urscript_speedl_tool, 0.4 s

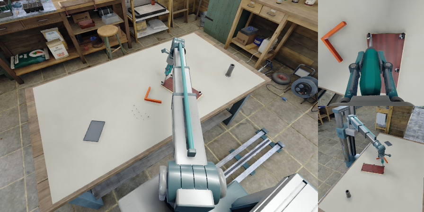R 68 757 905, -22 97 1, 66 15 74, 28. Base. Camera 902, 0 79 61, 100 0 0

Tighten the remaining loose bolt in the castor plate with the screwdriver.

speedl(in_tool([-0.034, 0.022, 0.002, 0.18, 0.25, 0.00]), a=5)
rq_move(255)
set_base([0.000, 0.000, 0.000])
